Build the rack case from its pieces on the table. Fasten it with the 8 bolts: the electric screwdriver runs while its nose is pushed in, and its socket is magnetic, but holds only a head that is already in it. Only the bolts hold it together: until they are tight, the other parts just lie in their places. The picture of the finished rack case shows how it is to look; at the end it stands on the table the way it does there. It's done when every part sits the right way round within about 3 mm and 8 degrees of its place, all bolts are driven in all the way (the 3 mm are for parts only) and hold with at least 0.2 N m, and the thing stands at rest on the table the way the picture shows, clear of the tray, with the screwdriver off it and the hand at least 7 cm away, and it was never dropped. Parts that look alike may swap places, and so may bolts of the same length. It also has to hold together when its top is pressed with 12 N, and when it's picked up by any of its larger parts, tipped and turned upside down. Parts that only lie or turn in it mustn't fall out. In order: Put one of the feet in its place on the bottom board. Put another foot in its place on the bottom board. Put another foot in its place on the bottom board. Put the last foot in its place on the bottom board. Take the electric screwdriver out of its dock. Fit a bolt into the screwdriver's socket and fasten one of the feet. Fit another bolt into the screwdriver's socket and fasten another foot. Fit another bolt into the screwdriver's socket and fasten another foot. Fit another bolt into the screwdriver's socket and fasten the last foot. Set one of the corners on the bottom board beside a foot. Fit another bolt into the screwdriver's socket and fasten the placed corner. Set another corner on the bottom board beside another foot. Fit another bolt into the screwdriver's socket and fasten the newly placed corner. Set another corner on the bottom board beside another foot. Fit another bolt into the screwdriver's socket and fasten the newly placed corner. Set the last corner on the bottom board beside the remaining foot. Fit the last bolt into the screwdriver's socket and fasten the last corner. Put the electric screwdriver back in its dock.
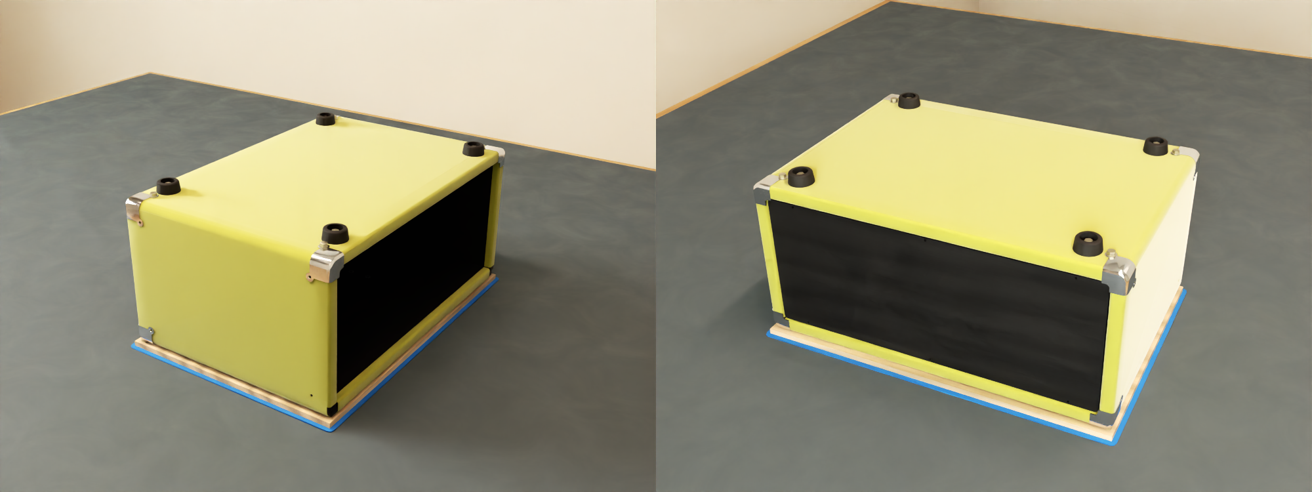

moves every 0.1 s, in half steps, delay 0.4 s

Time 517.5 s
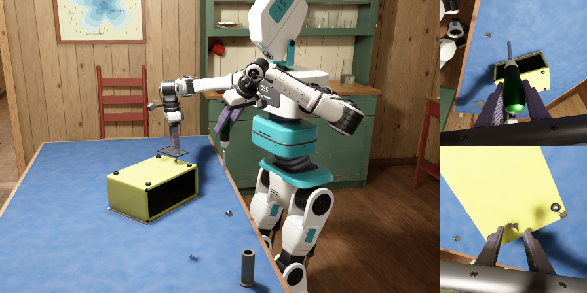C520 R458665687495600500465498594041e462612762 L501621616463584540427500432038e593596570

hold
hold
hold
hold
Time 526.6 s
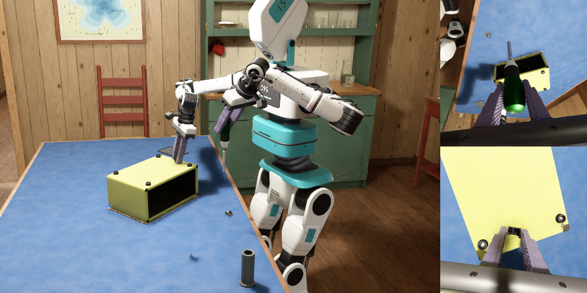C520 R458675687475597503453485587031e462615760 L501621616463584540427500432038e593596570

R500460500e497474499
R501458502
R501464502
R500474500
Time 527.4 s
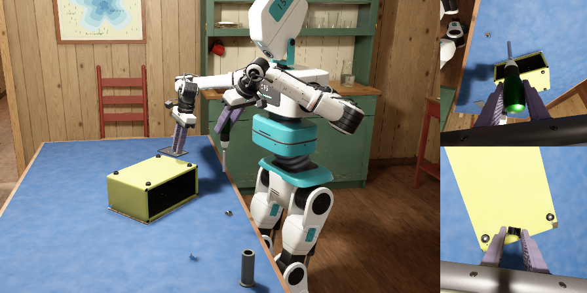C520 R458663687475597503453485587031e461608759 L501621616463584540427500432038e594595570

R500500500
hold
R500500504 L497498503 B500500491
R497500519500504500500 L486498513500504500500 B500500475
R494500542500510500500 L469498529500510500500 B500500458
R495500554499512498500 L461498536500512500500 B500500450
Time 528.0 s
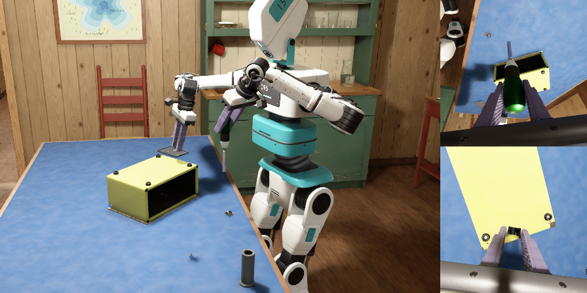C520 R458661687475597503453485587031e461608759 L501621616463584540427500432038e594595570

R499502542499508498500 L471498530500510500500 B500500452
R501500513 L493498509 B500500465
R499498478501496502500 L516498482500494500500 B500500483
R497498453501490502500 L531498460501488502500
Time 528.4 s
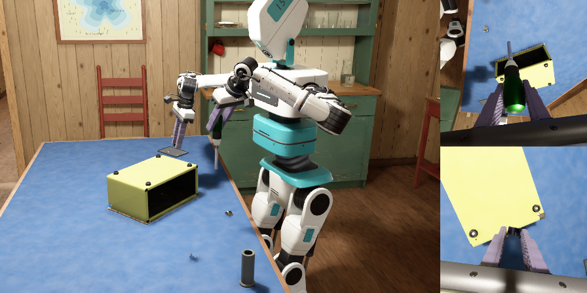C520 R456661704476597507466485593031e469608779 L489621628469584545418501443038e571595571

R498498451503488501500 L532498458501488502500
R500498465500492500500 L523498473500492500500
R499500483 L510498489
hold
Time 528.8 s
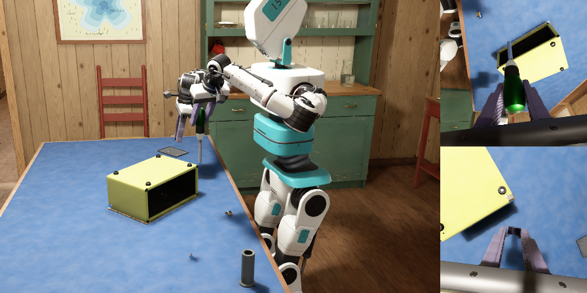C520 R457661715477597508474486595031e473608783 L482621637474584547413501450038e564595571

hold
L500498500
R501500502
hold
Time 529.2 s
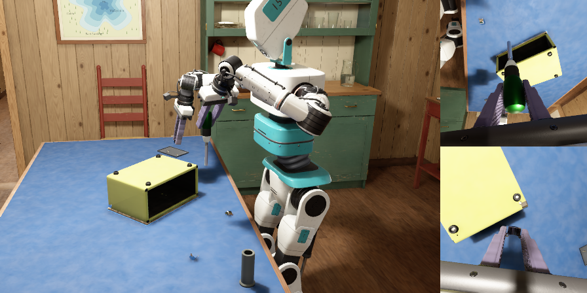C520 R456661708477597507469485594031e472608779 L486621631471584546416500446038e569596570

R500500500
hold
hold
hold
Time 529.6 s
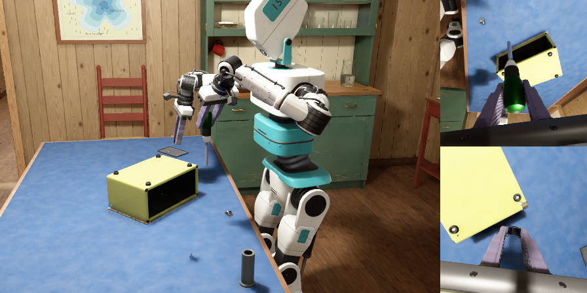C520 R456661708476597507469485594031e472608779 L486621631471584546416500446038e569596570

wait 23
R499500498498502501500
R498502496492508501500
R499502492483516501500
R496504486474524500500
R494504481466534497500
R495504478459540496500
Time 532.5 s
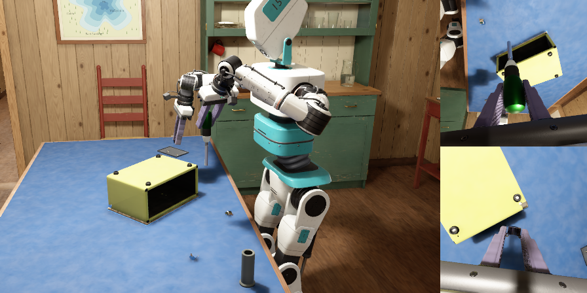C520 R456661708476597505472488595031e472609780 L486621631471584546416500446038e569596570

R494502476454544494500
R494500476452544490500
R495498478452544486500
R495498478453542481500
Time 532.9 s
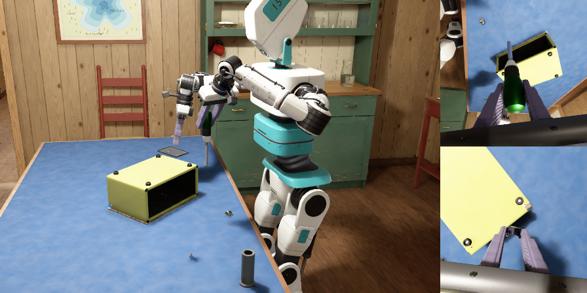C520 R455662704477596487496512599031e475613788 L486621631471584546416500446038e569596570

R495498478454540479500
R495496478455538476500
R497496477453536472500
R498496479452534470500
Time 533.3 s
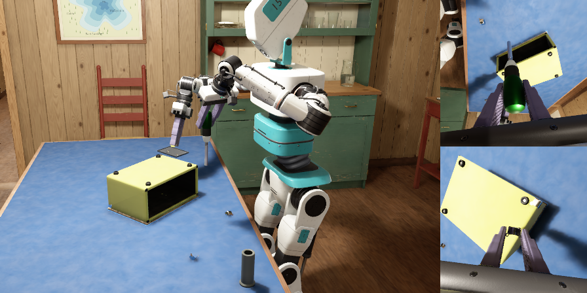C520 R453661699478589461531544584031e483619799 L486621631471584546416500446038e569596570

R497498482453532468500
R495498483455530463500
R497500482455528461500
R499502483456524458500e527518517
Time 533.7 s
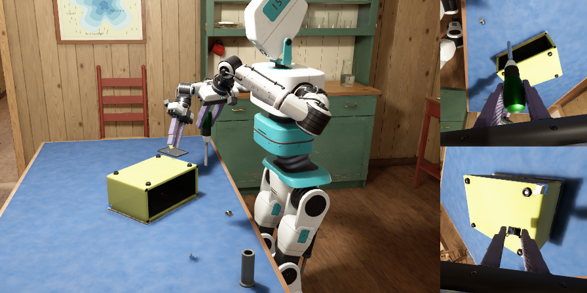C520 R452661694481576437562559552031e491624808 L486621631471584546416500446038e569596570

R498504486457520456500
R499506487457516456500
R498510490457514456500
R499518492461512456500
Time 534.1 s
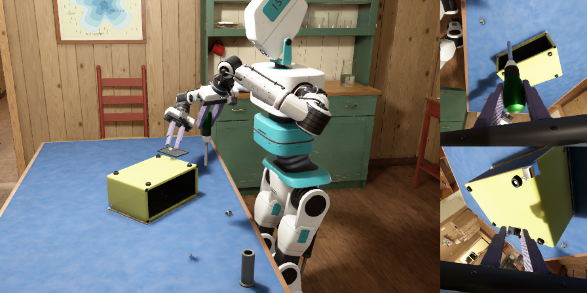C520 R451660691486556418586547517031e497629813 L486621631471584546416500446038e569596570

R499524492468508462500
R499530494475506472500
R501532497483504481500
R502528499492502491500
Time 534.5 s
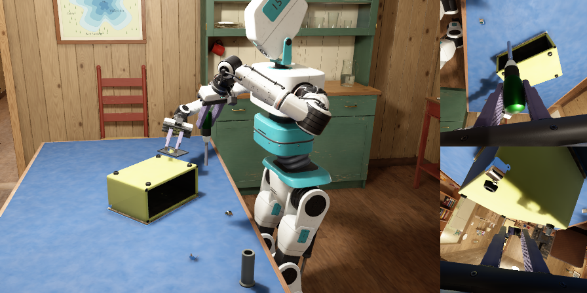C520 R450664690491532406599517496031e504639812 L486621631471584546416500446038e569596570

R502522499498500496500
R502516499
R501510497
hold
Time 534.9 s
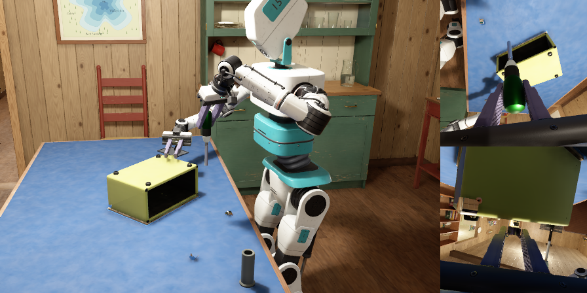C520 R449670689492520402600500492031e509650807 L486621631471584546416500446038e569596570

R500500500500500500516
hold
hold
hold
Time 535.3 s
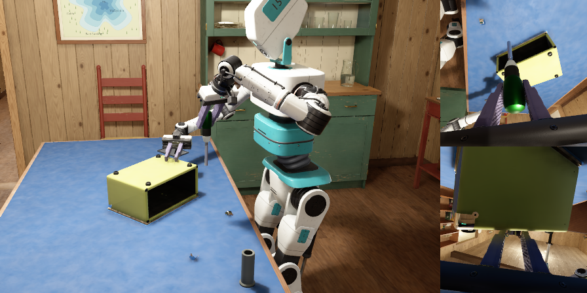C520 R449673689492520402600499492031e509651806 L486621631471584546416500446038e569596570

hold
hold
hold
hold
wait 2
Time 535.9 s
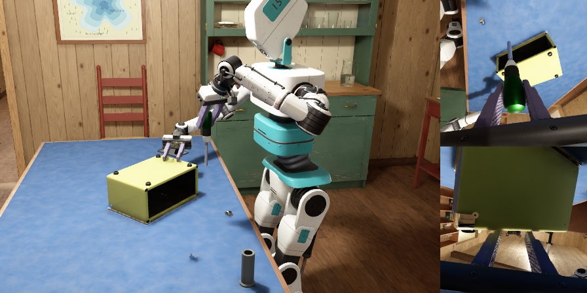C520 R449673689493520402600499492047e509651806 L486621631471584546416500446038e569596570

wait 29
R500494500
R500486500
R500478500504500500500
R501474497511500500494
R502474495524498500500
R501480493537498499500
R500490496547498497504
R501500497553498497500
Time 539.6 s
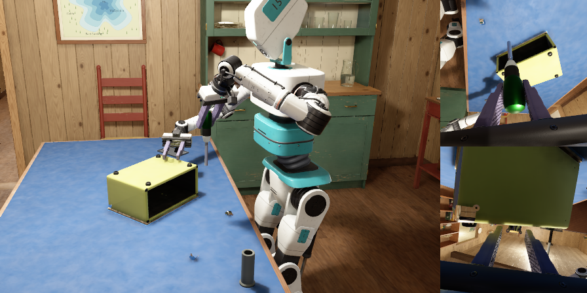C520 R449669689492523403600500492047e507646809 L486621631471584546416500446038e569596570

R499506498558498497500e432436460
R497508499564498496500
R497506503568498497500
R497502503568498497500
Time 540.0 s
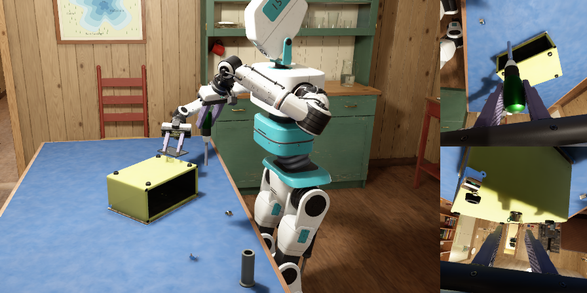C520 R450665687494550413600501494047e493629809 L486621631471584546416500446038e569596570

R500500504568498497500
R502498506568496497500
R502496504563496495500
R503494503555496496500
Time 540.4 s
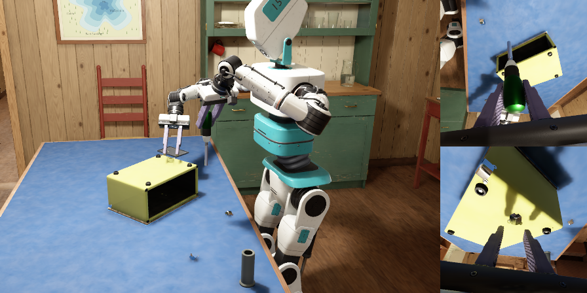C520 R449667686497584446600501496041e478618791 L486621631471584546416500446038e569596570

R503494503542496497500
R503496501530498498500
R503498501517500499500
R502498499506500499500
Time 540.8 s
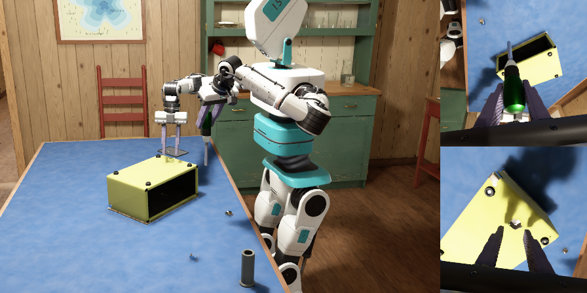C520 R449666686501600492600499499041e470608764 L486621631471584546416500446038e569596570

hold
hold
hold
hold
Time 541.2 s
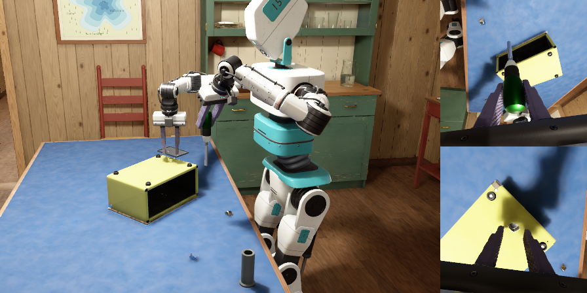C520 R450666686502599512600498500041e470606754 L486621631471584546416500446038e569596570

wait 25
R500502500
R500506500
R501512502500502500500
R499516503500506500500e501500502
R499520503500506500500 Le500500500
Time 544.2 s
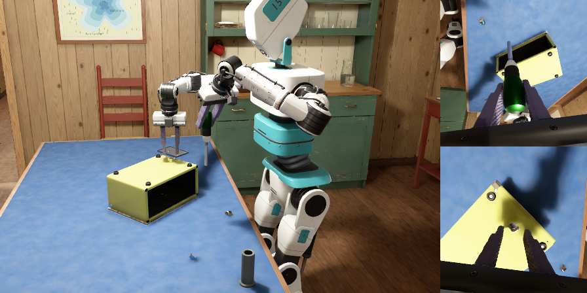C520 R450666686502599511600498500041e470606754 L486621631471584546416500446038e569596570

R499522503500504500500
R501520502500504500500
R500512500
R501512502
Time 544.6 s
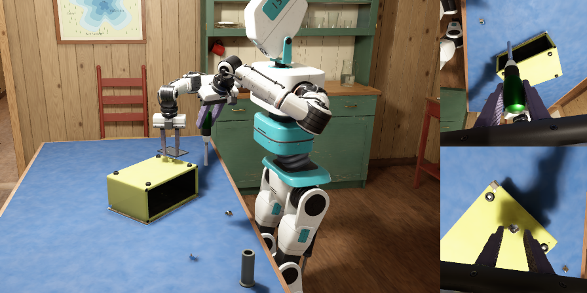C520 R449669686502599511600498497041e470607754 L486621631471584546416500446038e569595570

R500508500
R500504500
hold
R501500502500500500495
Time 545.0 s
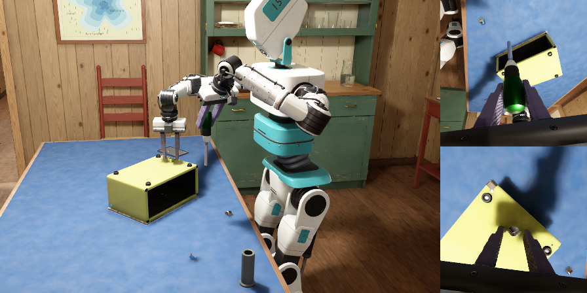C520 R449673687502599511600498495041e470609755 L486621631471584546416500446038e569596570

hold
R500500500
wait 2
R500500500500500500495
hold
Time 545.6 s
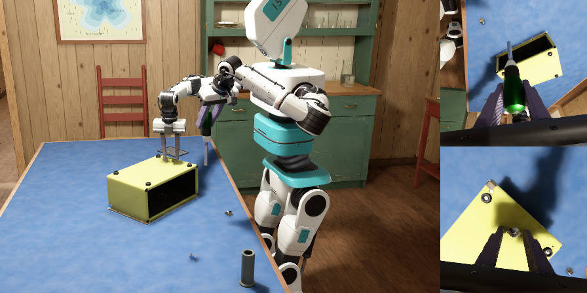C520 R449673687503599511600498495041e470609755 L486621631471584546416500446038e569596570

R500500500500500500495
hold
R500500500500500500495
hold
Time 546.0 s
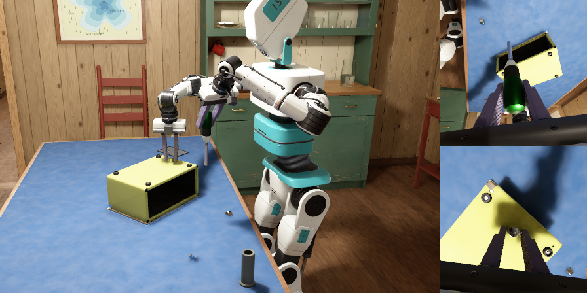C520 R449673687503599511600498495030e470609755 L486621631471584546416500446038e569596570

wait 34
R500498500
R500496500
R500490500e498488501
R500484500
R501476502494500501500
R503474501487500501500
R501478502475500502500
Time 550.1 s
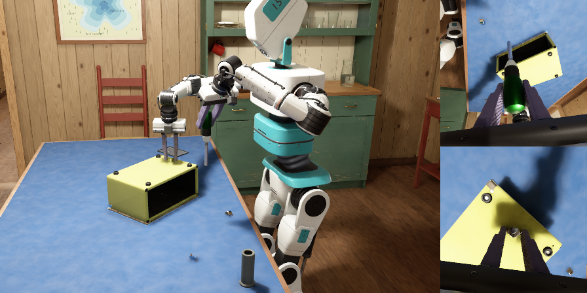C520 R449673687503599511600498495030e470608755 L486621631471584546416500446038e569596570

R500484500461502501500
R500488500451502502500
R502492499442502503500
R502494499437502505500
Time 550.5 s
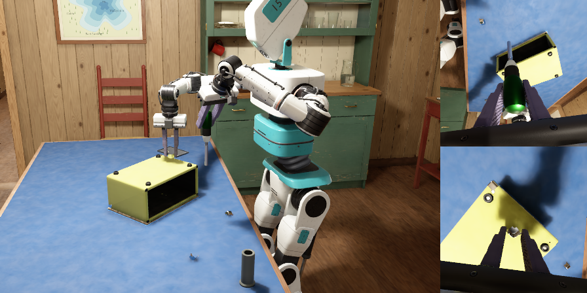C520 R449667687501600501600499495030e470607762 L486621631471584546416500446038e569597570

R500492500434502504500e560542622
R500490500434500504500
R502490499436500504500
R502496499436500504500
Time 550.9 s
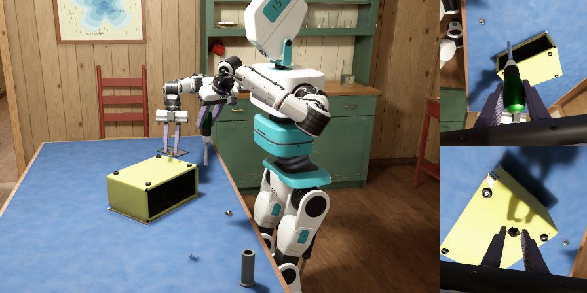C520 R450665687498592460600500494030e476616787 L486621631471584546416500446038e569597570

R500498500434500504500
R496506502439502505500
R494516502447504503500
R496526502460502502500
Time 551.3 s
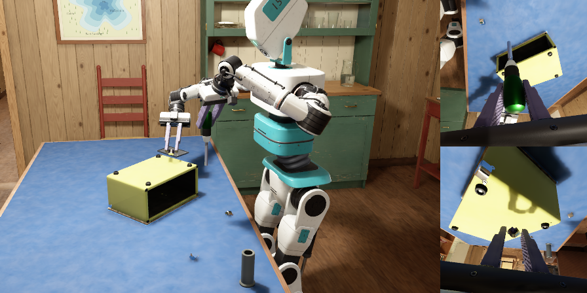C520 R450663688496562422600499494030e491625808 L486621631471584546416500446038e569596570

R499532503471502504500
R502532499484502503500
R502526499
R502518499
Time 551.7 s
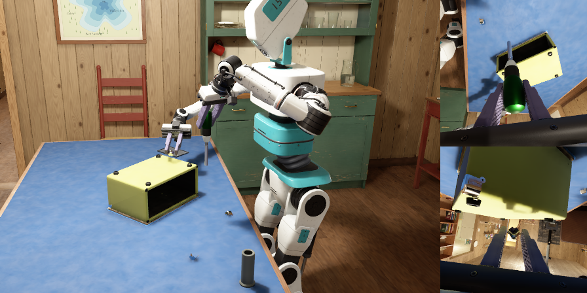C520 R449667690494528404600499493030e504641811 L486621631471584546416500446038e569596570

R502510499
hold
R500502500500498500516
hold
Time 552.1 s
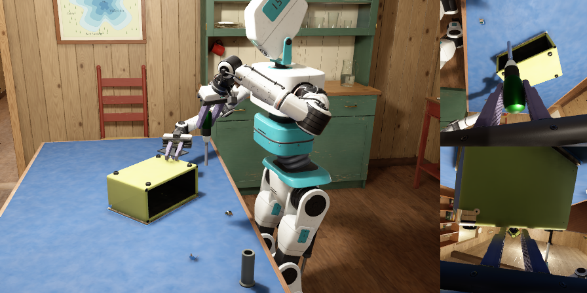C520 R450672690492520402600500492031e508648808 L486621631471584546416500446038e569596570

hold
hold
hold
hold
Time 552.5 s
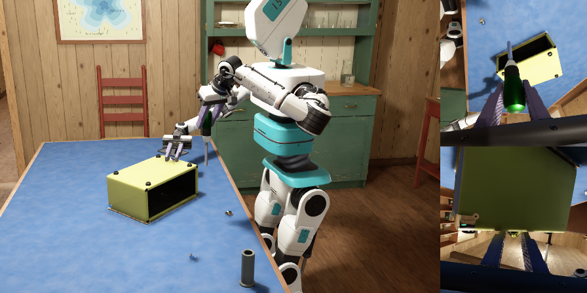C520 R450673690493520402600500493031e508649807 L486621631471584546416500446038e569596570

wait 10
R500494500
R500488500
R499480498501500502500e489484509
R497472499504496505495
R499470498513490510500
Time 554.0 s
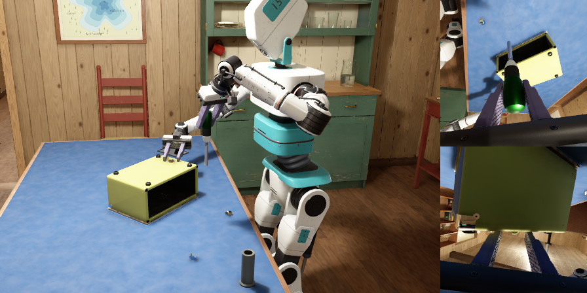C520 R450673690493520402600500493047e508649808 L486621631471584546416500446038e569596570

R498474496521482517500
R498482496527474523500
R498490496533466527495
R497496497535462531495
